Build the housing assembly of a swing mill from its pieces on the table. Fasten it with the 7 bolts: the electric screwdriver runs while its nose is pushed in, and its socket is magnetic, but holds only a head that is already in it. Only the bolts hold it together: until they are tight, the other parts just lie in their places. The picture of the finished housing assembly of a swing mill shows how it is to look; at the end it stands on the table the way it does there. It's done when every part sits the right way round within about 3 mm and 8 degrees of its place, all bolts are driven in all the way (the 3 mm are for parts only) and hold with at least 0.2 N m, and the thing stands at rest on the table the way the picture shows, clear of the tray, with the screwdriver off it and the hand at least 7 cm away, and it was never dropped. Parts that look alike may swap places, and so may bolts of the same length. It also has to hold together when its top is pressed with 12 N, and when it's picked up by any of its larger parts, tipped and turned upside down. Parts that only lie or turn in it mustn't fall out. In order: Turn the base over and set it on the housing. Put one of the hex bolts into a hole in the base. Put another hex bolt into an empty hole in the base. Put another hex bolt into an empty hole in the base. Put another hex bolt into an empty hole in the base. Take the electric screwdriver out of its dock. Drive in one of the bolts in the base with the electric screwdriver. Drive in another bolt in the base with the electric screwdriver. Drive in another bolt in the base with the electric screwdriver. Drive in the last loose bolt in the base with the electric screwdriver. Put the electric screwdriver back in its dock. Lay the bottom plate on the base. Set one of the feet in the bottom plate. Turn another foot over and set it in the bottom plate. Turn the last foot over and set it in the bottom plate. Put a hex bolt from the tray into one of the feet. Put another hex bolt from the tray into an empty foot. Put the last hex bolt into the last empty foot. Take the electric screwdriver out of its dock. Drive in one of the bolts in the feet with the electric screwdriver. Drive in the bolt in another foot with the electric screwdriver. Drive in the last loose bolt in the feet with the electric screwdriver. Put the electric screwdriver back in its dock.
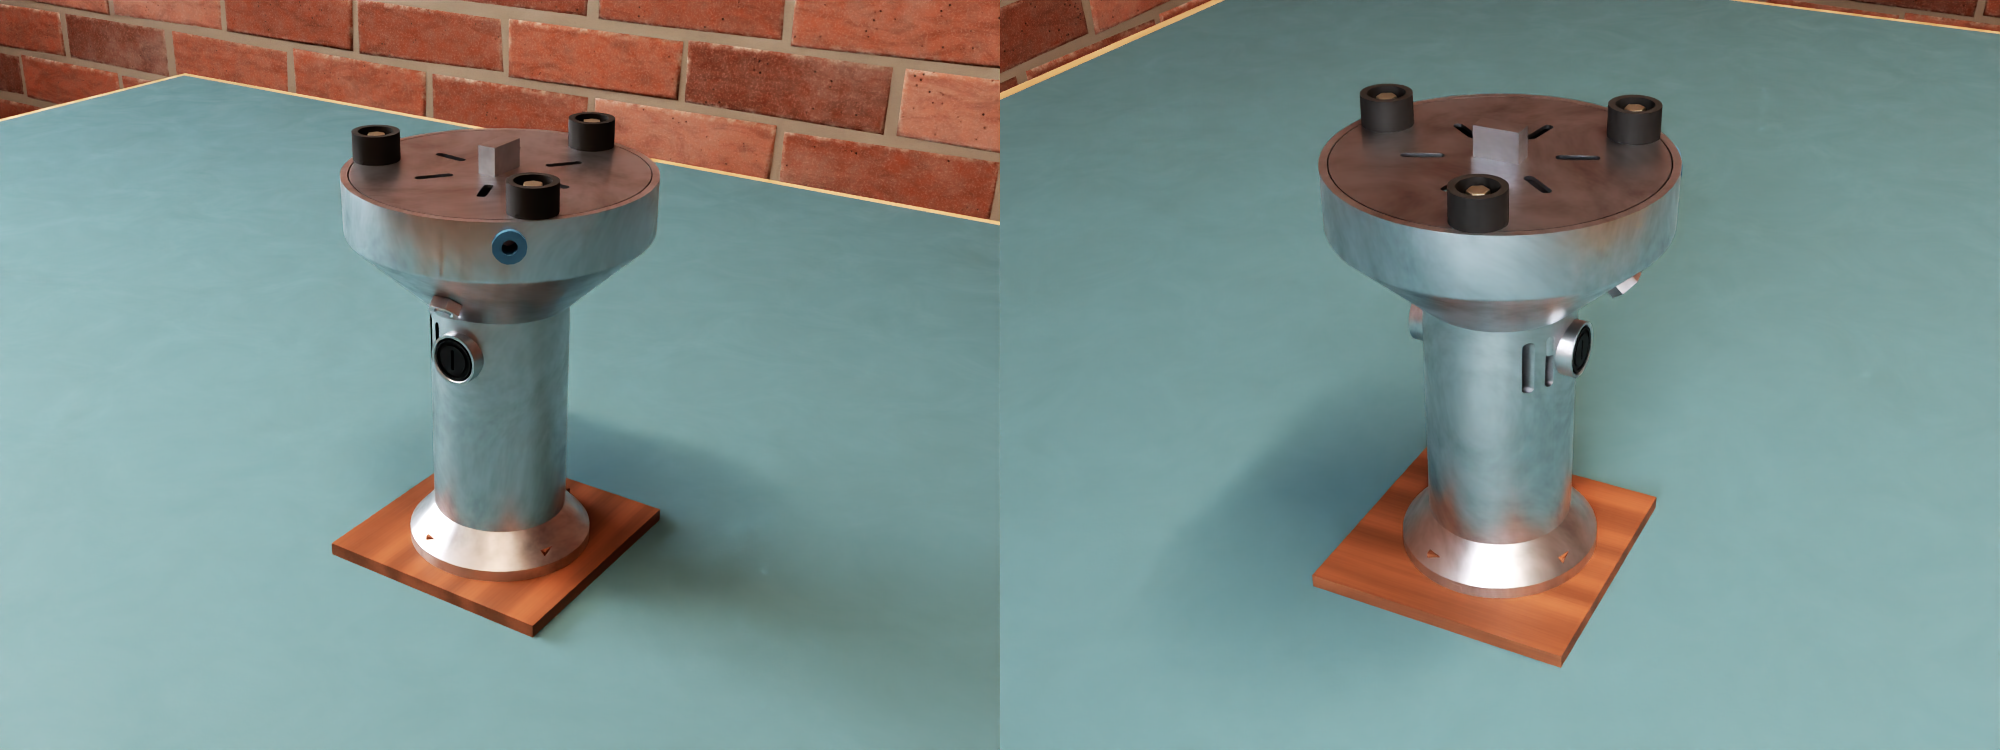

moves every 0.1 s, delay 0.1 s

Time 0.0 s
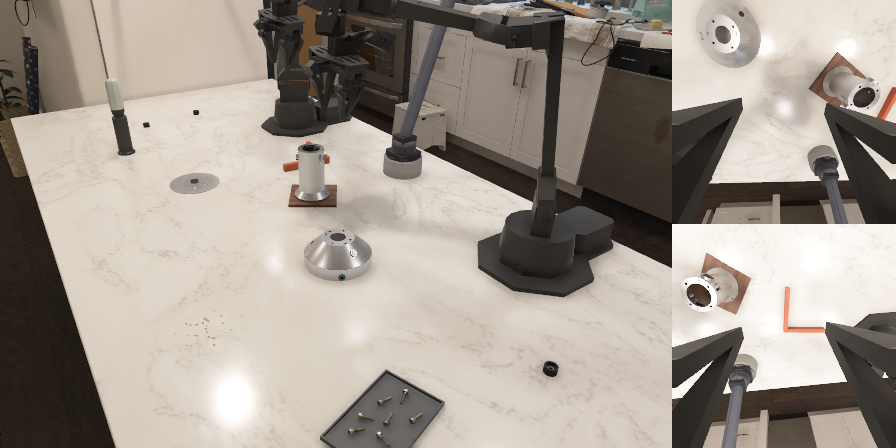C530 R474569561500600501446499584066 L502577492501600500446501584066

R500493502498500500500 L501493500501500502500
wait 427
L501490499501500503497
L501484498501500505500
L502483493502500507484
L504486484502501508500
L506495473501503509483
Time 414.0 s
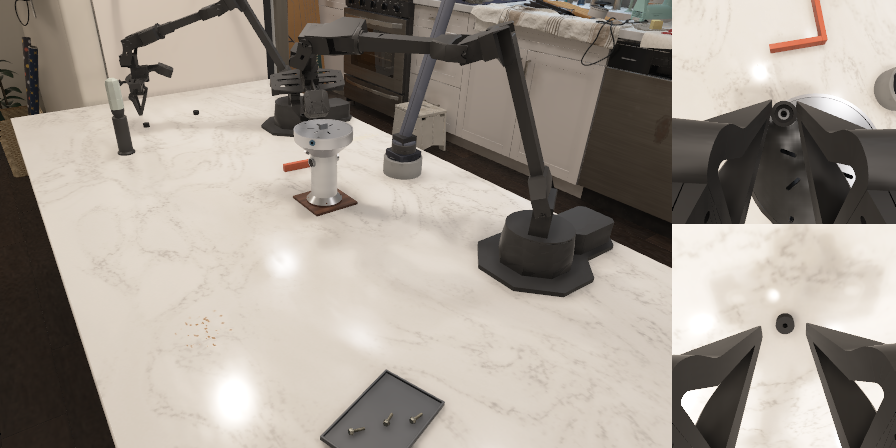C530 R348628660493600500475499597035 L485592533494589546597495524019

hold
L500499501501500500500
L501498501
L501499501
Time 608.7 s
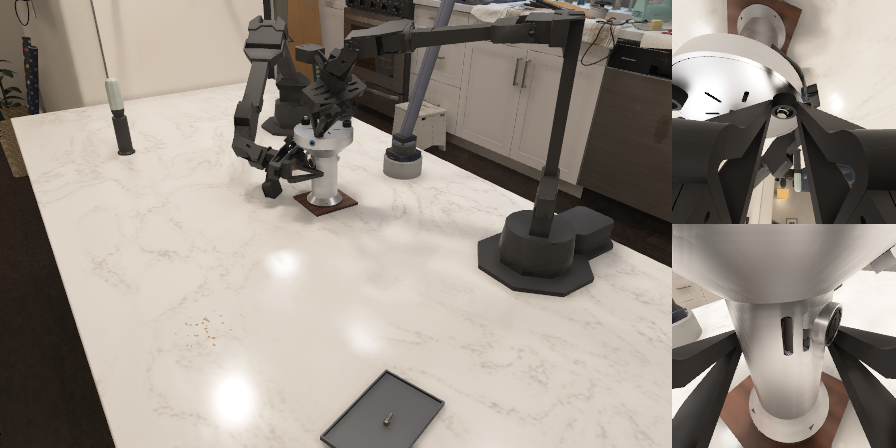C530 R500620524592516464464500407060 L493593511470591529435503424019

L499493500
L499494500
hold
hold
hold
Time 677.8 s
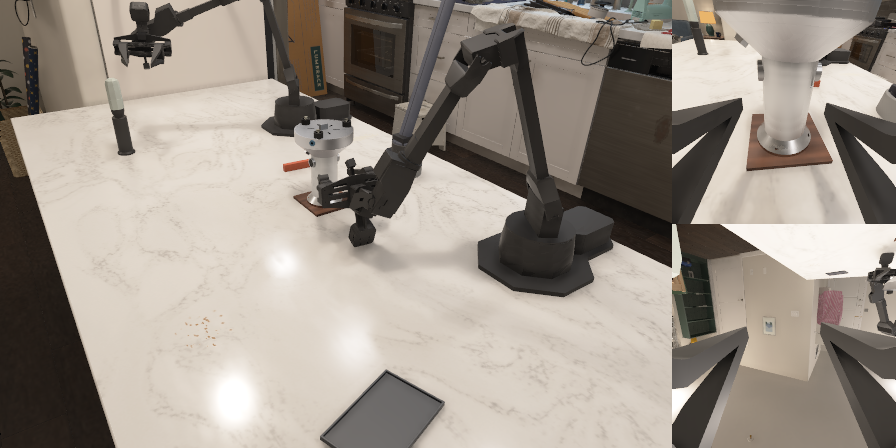C530 R371579605509523403599507511058 L501614512463510592593496537066

R455520528499507500500
R461524523499506499500
R468527517499504497500
R478523510
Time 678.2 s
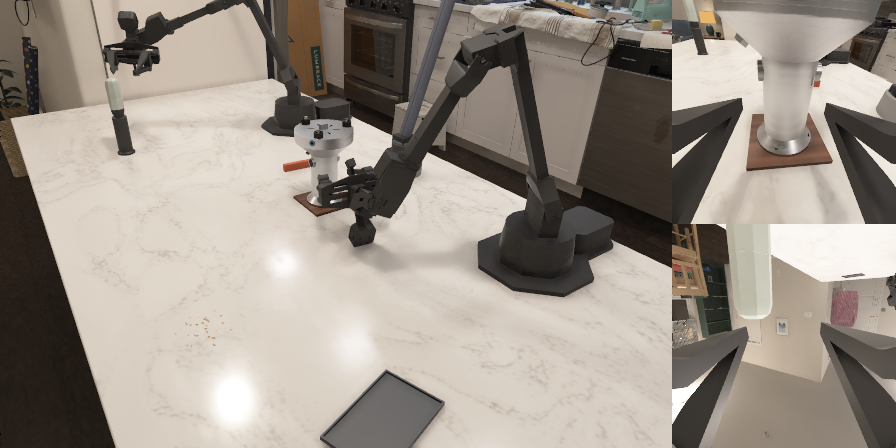C530 R357588614501523403600505502058 L501614512463510592593496537066

R486515505499501498500
R492505502
hold
hold
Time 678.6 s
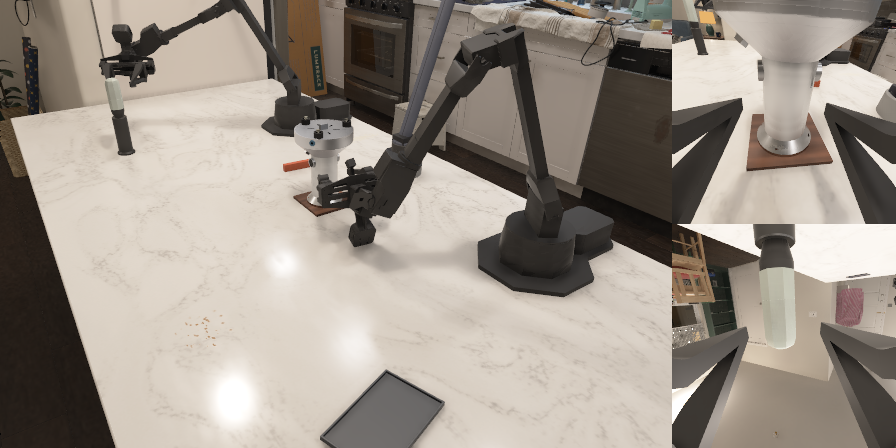C530 R353595616501523403600500501058 L501614512463510592593496537066

hold
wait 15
L498497503
L496498508
L493499515
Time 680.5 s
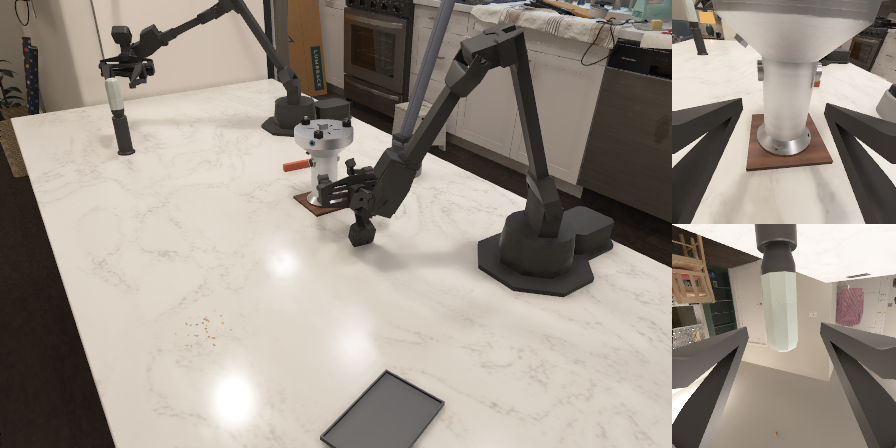C530 R352595616501523403600500501058 L501614512464510593593496537066

L489501523
L487502527
L487502528
L487501527
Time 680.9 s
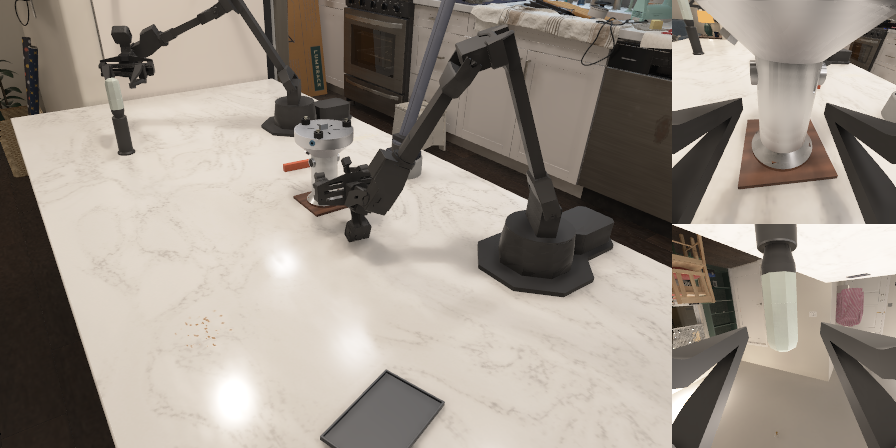C530 R352595616501523403600500501058 L499615518464510593593495537066

L487500526
L488499524
L490498520
L492497515
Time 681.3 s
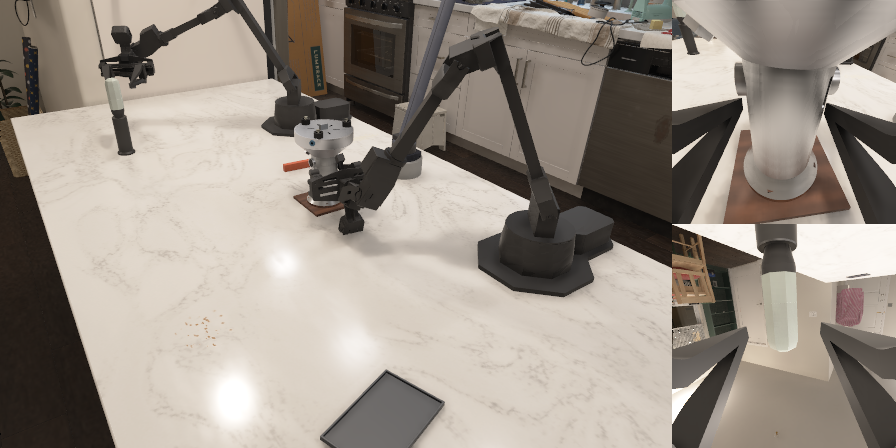C530 R352595616501523403600500501058 L496617526464510593593496537066

hold
hold
hold
hold
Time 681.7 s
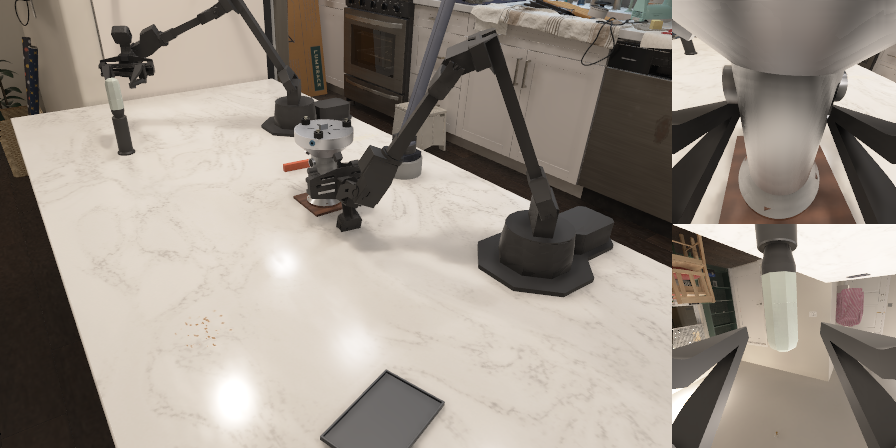C530 R352595616501523403600500501058 L495617528464510593593496537066

L496495502500499501460
L496495502500499501460
L497495502500500501460
L497494502501500502490
L498497502500500501490
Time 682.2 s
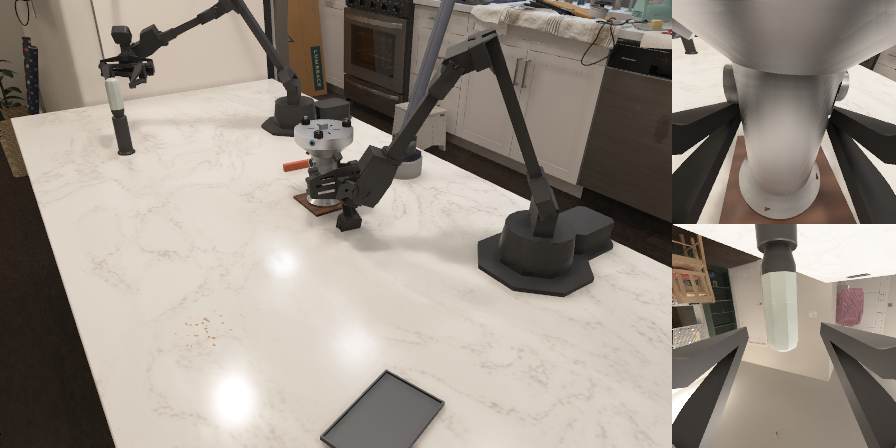C530 R352595616501523403600501501058 L495617528464511593593496537061

L499501502500500500490
L500504502499500499500
R498493501
L500504502499500500500
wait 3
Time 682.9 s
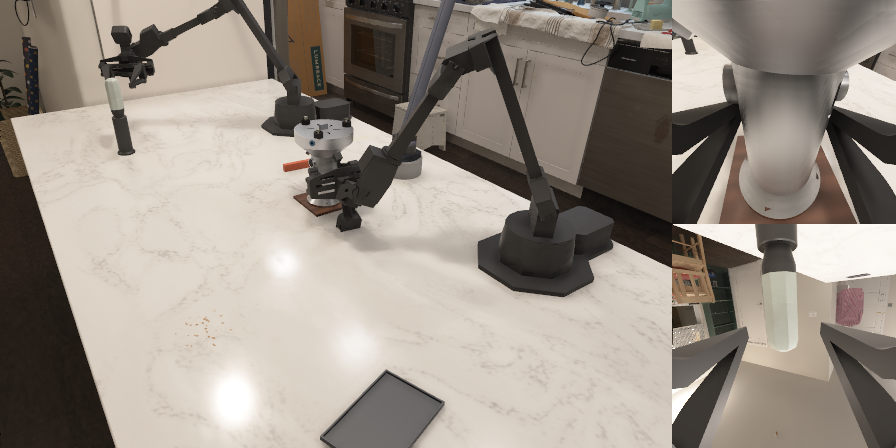C530 R352595616501523403600501501058 L495617528464511593593496537061

hold
hold
hold
hold
hold
hold
hold
hold
hold
hold
hold
hold
hold
hold
hold
hold
hold
hold
hold
hold
hold
hold
hold
hold
hold
hold
hold
hold
hold
hold
hold
hold
L501504501
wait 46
R499493500
R498494494499500502500
R498496485499499502500
R498499472499498503500
R499502462499496503500
